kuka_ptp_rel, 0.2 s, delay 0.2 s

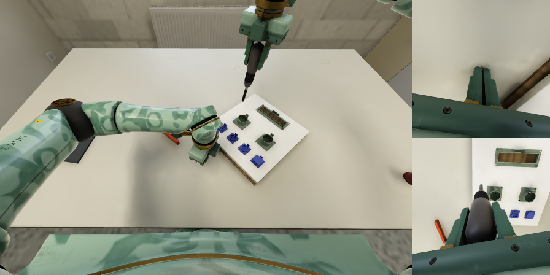R joints 119 21 -105 68 -105 107 -134, 606 -145 246, 0 0 -100, -58 -82 0, 34. L joints 79 15 -94 105 -146 104 121, 396 5 13, 0 0 -100, 89 -46 0, 2. Torso joints 251. Base. Head 0 58. Camera 173 0 511, 53 0 -85, 0 -100 0

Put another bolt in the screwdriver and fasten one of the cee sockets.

R: PTP_REL {A1 -0.02, A2 0.01, A3 0.00, A4 -0.05, A5 0.01, A6 -0.01, A7 -0.05}
R: GRIP(0.0)
L: PTP_REL {A1 1.65, A2 4.02, A3 2.74, A4 2.31, A5 7.37, A6 -3.83, A7 -13.89}
L: GRIP(0.0)
